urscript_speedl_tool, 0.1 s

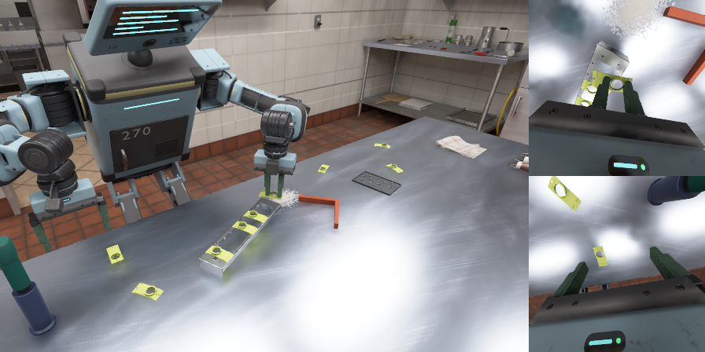R -420 469 556, 0 100 0, -80 0 -60, 110. L 28 502 787, -2 100 -5, 97 1 -25, 25. Base. Camera 601, 0 49 87, 100 0 0

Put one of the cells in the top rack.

speedl(in_tool([0.000, 0.000, 0.000, 0.00, 0.00, 0.00]), a=5) # right
rq_move(0) # right
speedl(in_tool([-0.205, -0.079, -0.001, 0.03, 0.02, 0.64]), a=5) # left
rq_move(208) # left
set_base([0.000, 0.000, 0.00])
